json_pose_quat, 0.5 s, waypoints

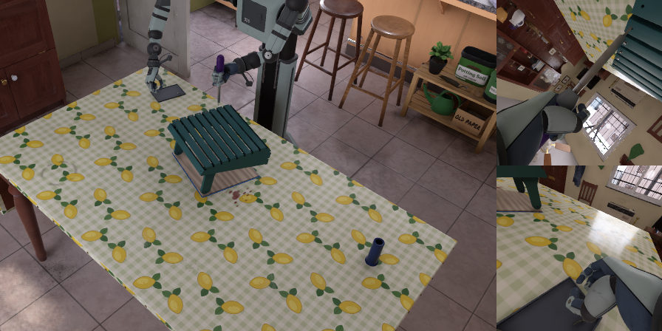R 543 -214 39, -14 47 -87, 99 11 -10, 3, tips 14 28 90, 15 51 92, 5 36 62, -8 34 55. L 623 225 341, 93 35 -10, -34 94 6, 0, tips 30 -53 87, 16 -30 59, 4 -29 58, -8 -27 54. Base. Camera 1823 1338 1449, -58 -44 -69, -65 75 7
{"right": {"position": [0.543, -0.214, 0.039], "rotation": [0.216, -0.654, -0.714, -0.129], "gripper": 0.003, "thumb": [0.014, 0.028, 0.090], "index": [0.015, 0.051, 0.092], "middle": [0.005, 0.036, 0.062], "ring": [-0.008, 0.034, 0.055]}, "left": {"position": [0.623, 0.225, 0.341], "rotation": [0.657, -0.109, 0.733, 0.139], "gripper": 0.000, "thumb": [0.030, -0.053, 0.087], "index": [0.016, -0.030, 0.059], "middle": [0.004, -0.029, 0.058], "ring": [-0.008, -0.027, 0.054]}, "base": [0.000, 0.000, 0.000]}

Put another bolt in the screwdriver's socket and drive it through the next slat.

{"right": {"position": [0.544, -0.214, 0.039], "rotation": [0.217, -0.654, -0.714, -0.129], "thumb": [0.014, 0.028, 0.091], "middle": [0.005, 0.036, 0.061], "ring": [-0.008, 0.034, 0.056]}, "left": {"position": [0.624, 0.227, 0.326], "rotation": [0.656, -0.106, 0.734, 0.142], "thumb": [0.029, -0.054, 0.086], "index": [0.018, -0.038, 0.048], "middle": [0.004, -0.038, 0.050], "ring": [-0.008, -0.035, 0.044]}}
